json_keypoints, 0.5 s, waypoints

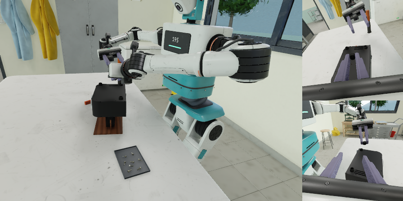R 374 -180 1030, 0 96 -27, 99 -4 -14, 62. L 437 -14 1016, -1 -90 -44, -99 7 -13, 17. Base. Camera 676 717 1257, -46 -79 -41, -88 48 6
{"right": {"points": [373.5, -295.3, 1062.1, 333.1, -177.9, 1035.7, 414.7, -181.5, 1023.9]}, "left": {"points": [437.7, 94.1, 1068.3, 418.3, -12.5, 1013.5, 455.0, -15.2, 1018.4]}, "base": [0.0, 0.0, 0.000]}

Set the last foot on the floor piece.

{"right": {"points": [329.4, -392.6, 1105.0, 290.3, -287.5, 1045.6, 367.9, -303.4, 1023.4]}, "left": {"points": [493.3, 55.9, 1104.9, 483.2, -0.1, 998.7, 502.4, -5.9, 1001.9]}, "base": [-0.1, 0.0, 0.000]}
